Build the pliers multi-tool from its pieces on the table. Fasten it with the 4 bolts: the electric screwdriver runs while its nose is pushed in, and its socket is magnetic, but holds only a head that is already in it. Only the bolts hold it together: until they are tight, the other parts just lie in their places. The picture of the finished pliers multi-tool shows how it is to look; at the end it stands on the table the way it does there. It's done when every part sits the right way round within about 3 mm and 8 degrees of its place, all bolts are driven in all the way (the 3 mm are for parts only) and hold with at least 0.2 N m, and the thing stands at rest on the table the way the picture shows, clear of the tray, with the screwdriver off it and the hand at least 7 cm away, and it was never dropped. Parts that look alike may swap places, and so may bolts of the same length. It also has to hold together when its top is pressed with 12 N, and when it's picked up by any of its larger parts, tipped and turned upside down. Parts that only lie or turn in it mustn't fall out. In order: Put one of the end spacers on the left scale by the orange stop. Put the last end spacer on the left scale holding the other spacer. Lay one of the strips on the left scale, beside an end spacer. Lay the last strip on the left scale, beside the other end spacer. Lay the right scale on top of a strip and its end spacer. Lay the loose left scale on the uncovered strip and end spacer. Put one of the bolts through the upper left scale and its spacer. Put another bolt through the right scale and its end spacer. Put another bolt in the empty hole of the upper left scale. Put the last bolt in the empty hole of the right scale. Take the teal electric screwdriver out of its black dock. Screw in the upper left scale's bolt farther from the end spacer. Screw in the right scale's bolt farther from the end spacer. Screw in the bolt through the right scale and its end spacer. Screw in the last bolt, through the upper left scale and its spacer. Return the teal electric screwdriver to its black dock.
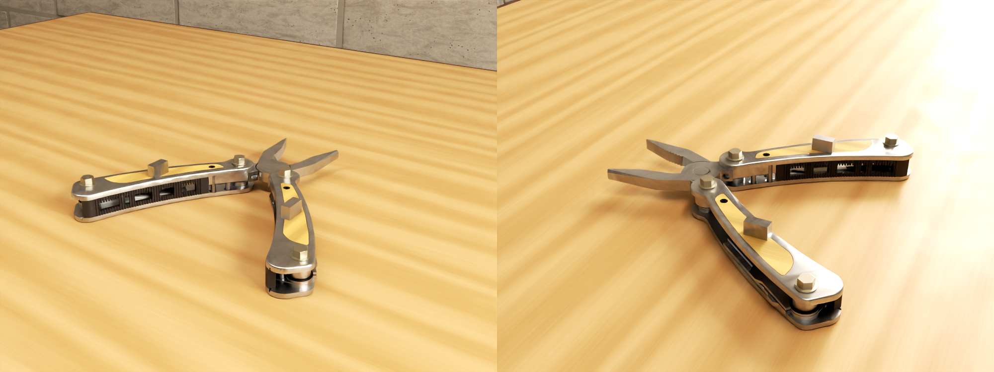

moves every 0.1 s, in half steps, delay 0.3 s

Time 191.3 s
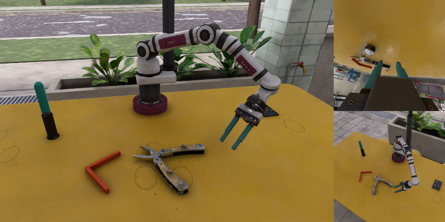C529 R554622417443571460572520433037

R569500585522480492500
R568502589522480492500
R565502592524480490500
R564502590524480490500
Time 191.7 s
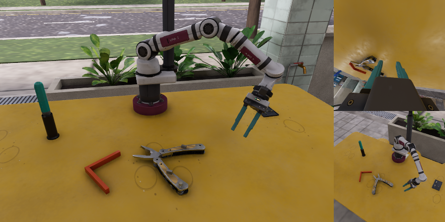C529 R568622434453580464582524448037

R562500588524480490500
R560500589524480490500
R558500591522480492500
R558504591522480492500
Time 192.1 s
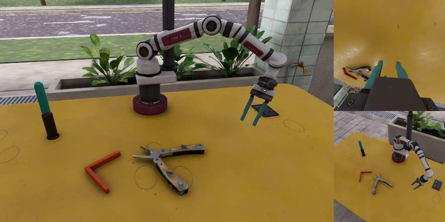C529 R582622453463588471590526465037

R559506593522480490500
R557508595522480490500
R555512594522482492500
R553518592522482492500
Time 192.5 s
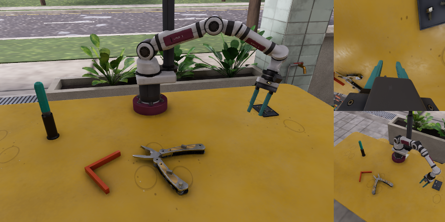C529 R593622471471594480595525482037

R548524587520482492500
R540524575518486493500
R533522561513488494500
R526518546511492494500
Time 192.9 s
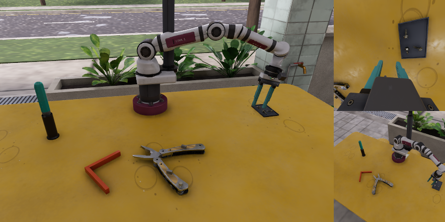C529 R604625491478597490598522499037

R516512532507494495500
R509506516
hold
R502500500
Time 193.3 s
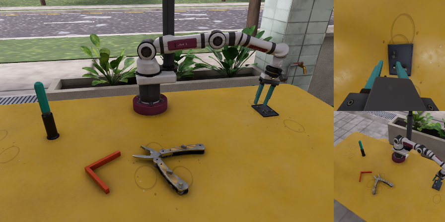C529 R610629502482598497598518508037

hold
hold
hold
hold
hold
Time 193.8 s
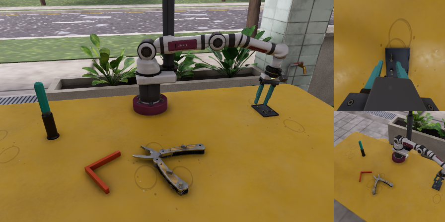C529 R611629504483598497598517509037

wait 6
R500500500502500500479
hold
R500502500500500500500
R500504500
R502506500500498500500
R502506500500496500500
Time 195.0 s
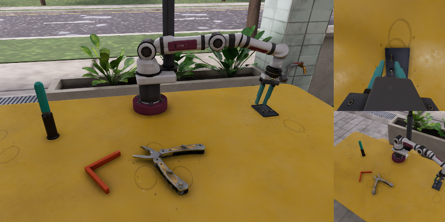C529 R611630504483598498598517509016

R502508502500496500500
R502508502
R502510500500498500500
R500510498
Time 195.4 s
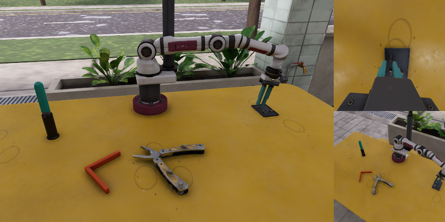C529 R611631504483598498598517511016

R500512500500498500500
R500512500
R500514500
R502512498
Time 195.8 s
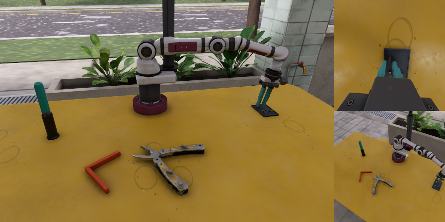C529 R611633504483598497598517512016

R502508498
R500506500
hold
hold
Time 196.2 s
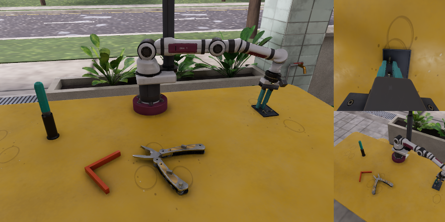C529 R612635504483598497598517513016

R500500500500500500484
hold
hold
hold
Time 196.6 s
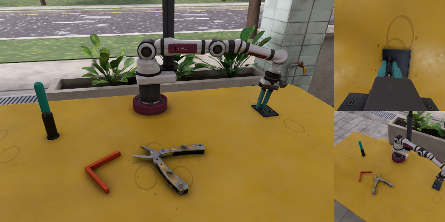C529 R612636504483598497598517513016

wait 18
R500498500
R500492500
R497484495498502500500
R487472485493504503500
R473460472489510506500
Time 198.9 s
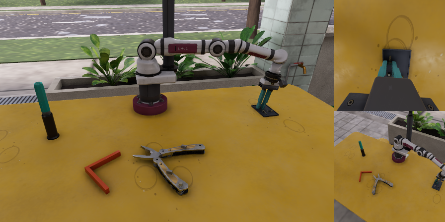C529 R612635504483598497598517513013

R457452457482516511500
R443454446475522513500
R427466435468526518500
R417476427464530519500
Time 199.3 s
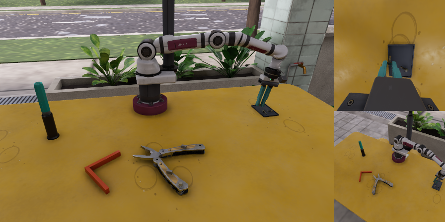C529 R607628498479597491598521504013

R410484419461532521500
R410488417461532521500
R412492418461532523500
R416494420459532521500
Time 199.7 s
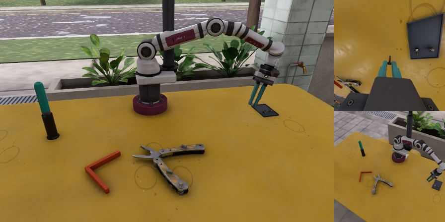C529 R591622484465590475593530478013

R418498421459532521500
R418498419461532521500
R416498418461534521500
R416498420462532519500
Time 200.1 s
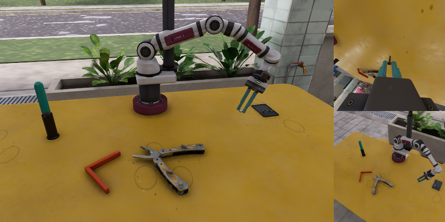C529 R573621467446575462580532449013

R418498421462530519500
R422498421462530519500
R423502424462530519500
R423504426464530519500
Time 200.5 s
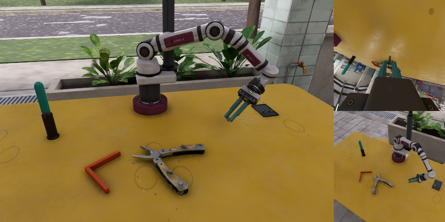C529 R556621450427556460561525425013

R425504426466528520500
R430504429466526516500
R438502441471522515500
R450502455477518512500
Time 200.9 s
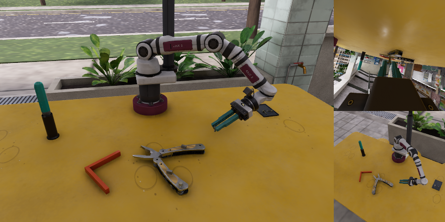C529 R540621435413536466540511409013

R465500469484512509500
R480500480489508504500
R492500490
hold
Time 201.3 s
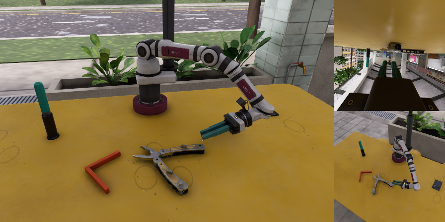C529 R529622425406523474526498404013

R500500500500500502500
hold
R500500500500500500500
hold
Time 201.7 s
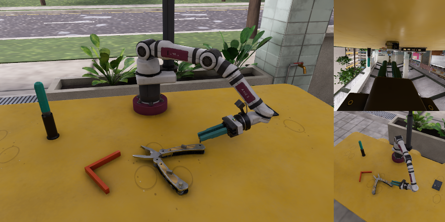C529 R528622424406522475525496403013

hold
hold
hold
hold
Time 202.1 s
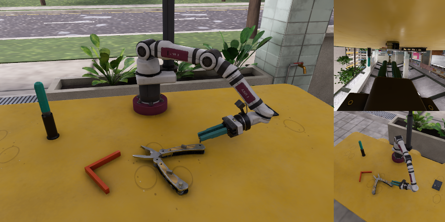C529 R528622424406522475525496403013

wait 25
R500502500
R500504500
R500508500502500500500
R500510498504500501500
R500510498
R500508500502500502500
R500508502
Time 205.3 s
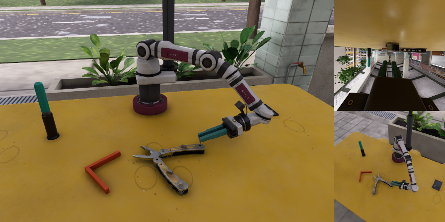C529 R528623424406522475525497403013

R502508500
R500506500
R498504500
hold
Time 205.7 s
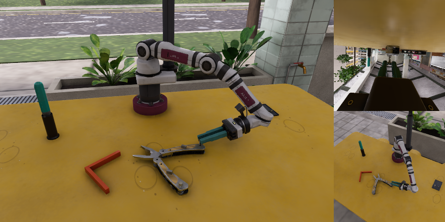C529 R528625424405521476525498403013

R500502498
hold
R502502500
R502502502
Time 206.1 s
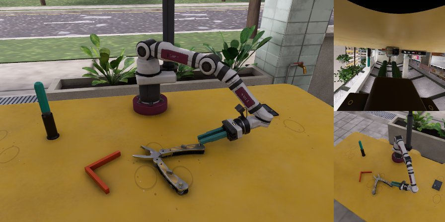C529 R528625424405521475525498403013

R499502504
R497502504
R496504499
R498504498
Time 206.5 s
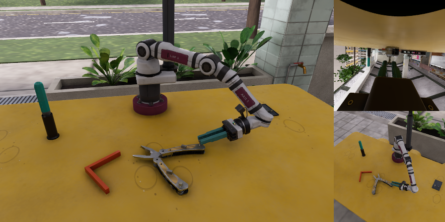C529 R528625424405521475525498403013

R500502498
hold
R500504500
hold
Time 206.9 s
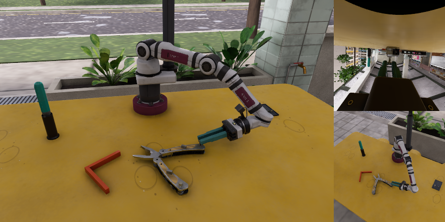C529 R528625424405521476525498403013

hold
R500500498
hold
hold
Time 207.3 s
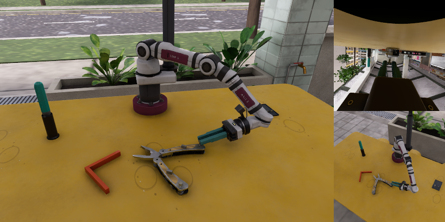C529 R528626424405521476525498403013

hold
R500502500
R500506500
R500510500
R500510500
R500510500
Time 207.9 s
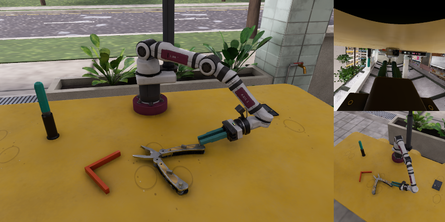C529 R528626424405521476525498403013

R500508500
R502506500
hold
R500502500
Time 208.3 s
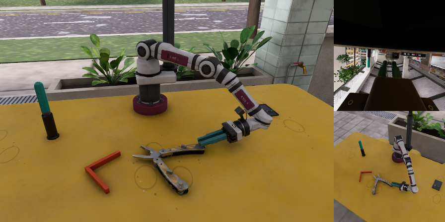C529 R528628424405521475525498403013

hold
hold
R500502500500500498514
R500502500500500498507
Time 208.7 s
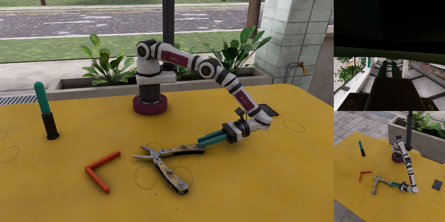C529 R528628424405521475525498403013

hold
hold
hold
hold
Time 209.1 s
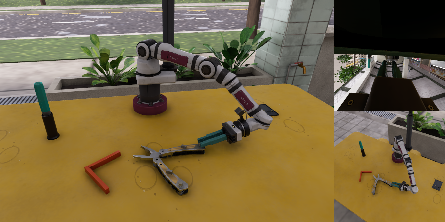C529 R528628424405521476525498403027

hold
hold
hold
hold
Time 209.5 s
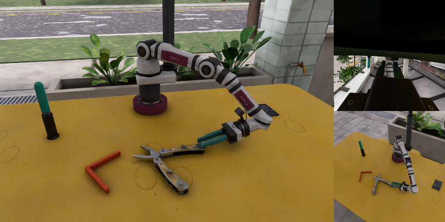C529 R528628424405521475525498403020

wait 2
R500494500
R500484500
R500476500
R500476500
R502478498
hold
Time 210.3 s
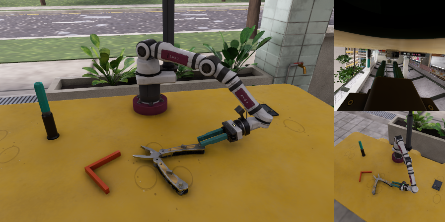C529 R528626424406522475525498403020

R500496500
hold
hold
hold
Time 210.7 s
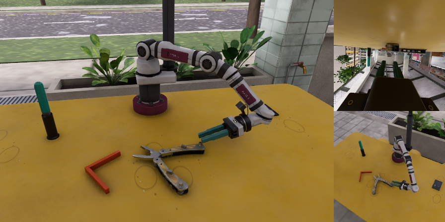C529 R529623424405521476525498403020

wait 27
R500500500500500500517
R503500505498502498500
R511500514495506493500
R524498531491514484500
R536498546487522475500
R550496557482528468500
R563496563477532461500
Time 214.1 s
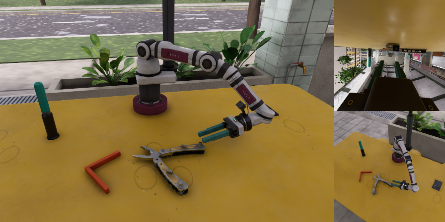C529 R530623426406524478522495403037

R570498569474536456500
R576498572474538456500
R580500573476538455500
R580502569476538455500
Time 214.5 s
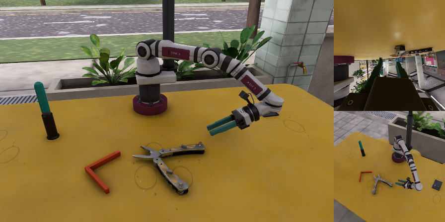C529 R542622438411545491499478402037

R585504568474538454500
R589504566474538456500
R591504567476536457500
R595502567478534457500
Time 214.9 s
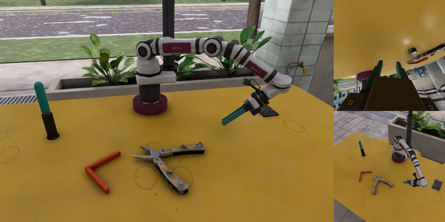C529 R559622452428570502465466413037

R594500569480534457500
R590498569479532459500
R587500568481530462500
R587502568481528464500
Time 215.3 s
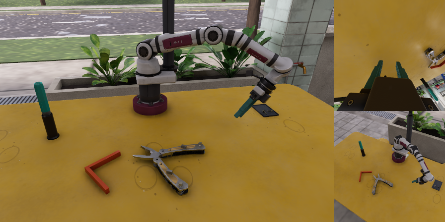C529 R578623466452588502436466431037

R584510569482526466500
R582520569484526466500
R577526566485522471500
R566524558487518475500
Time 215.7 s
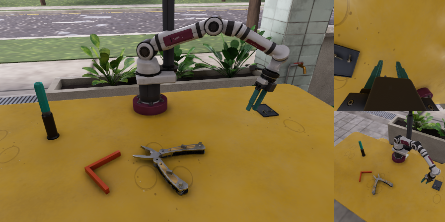C529 R596623480475597496416476451037

R551518543490514480500
R537512530495510485500
R521508516498506489500
hold
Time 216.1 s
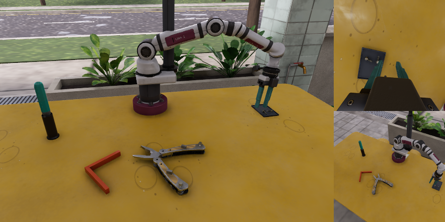C529 R610628492491599488407487467037

hold
hold
R500500500
hold
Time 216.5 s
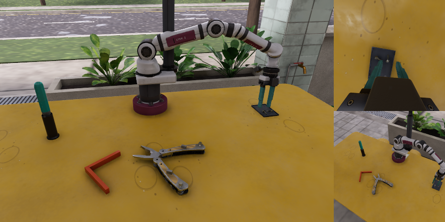C529 R614629495496599486405492470037

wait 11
R500500500500500500479
hold
R502502502
R502506502
R502508500
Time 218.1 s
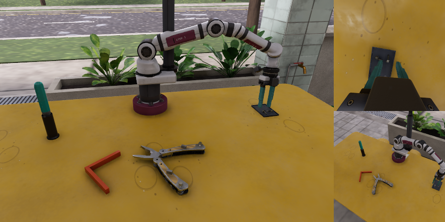C529 R614629495497599486405493470026

R502506498500502500500
R502506498
R500508500
R500510502
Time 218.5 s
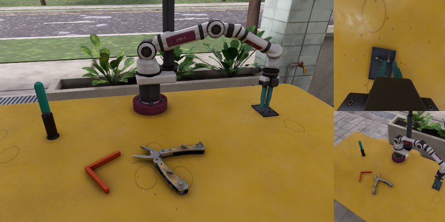C529 R614630496496599486405492470016

R500512502500502500500
R502514500
R500516500
R500516500
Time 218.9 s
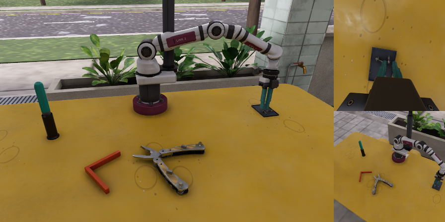C529 R614632496496599486405492471016

R500512498
R500508498
R498508498500500500484
R498508500
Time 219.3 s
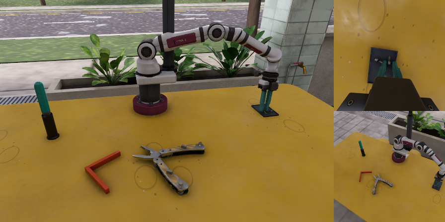C529 R614635496496599486404492472016

hold
hold
hold
hold
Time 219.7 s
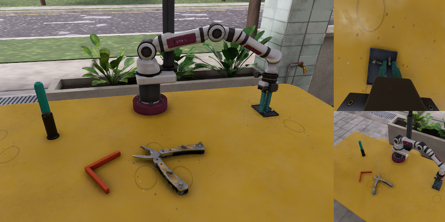C529 R614636495496599486404492472013

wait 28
R502498502
R502492502
R494482497504502501500
R484472487507504504500
R470464474517508507500
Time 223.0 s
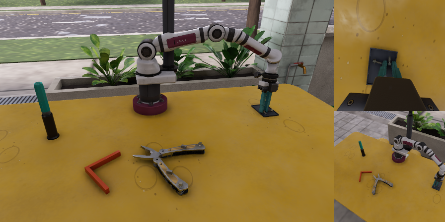C529 R614636496496599486404492472013

R454460463524512511500
R439456456532518514500
R429454447536520515500
R423458446540522514500
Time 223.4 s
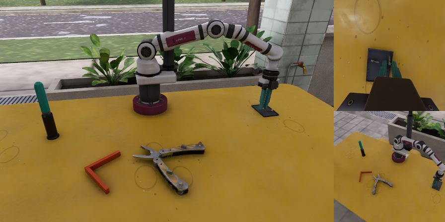C529 R610629492493600495403492475013

R423468448540522514500
R420476450540522512500
R418484449541522510500
R416488449541524508500
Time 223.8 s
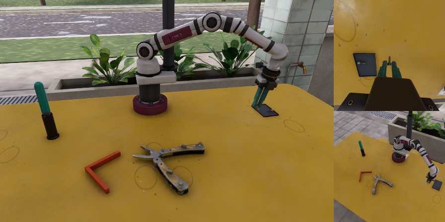C529 R596621481486596523401489487013

R414492449540526506500
R416494449538526503500
R416496449539526499500
R415496453537528497500
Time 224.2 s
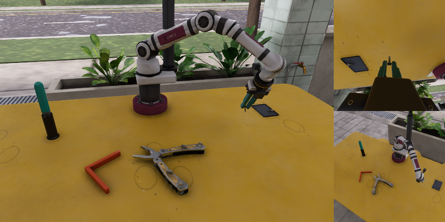C529 R579617471488585552401486500013

R413494456533530496500
R413494456532530494500
R413494454530532492500
R415496453526534491500
